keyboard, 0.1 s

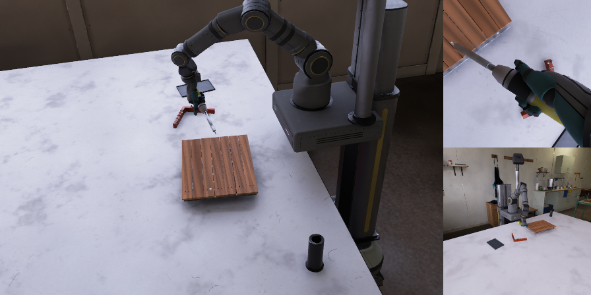R -109 939 1550, 74 65 15, -65 76 -6, 0, tips 56 80 65, 17 27 68, 4 22 55. Base. Camera 1802, -4 59 80, 100 6 0

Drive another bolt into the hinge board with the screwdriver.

> a5 r5 s21 i2 q3 j1
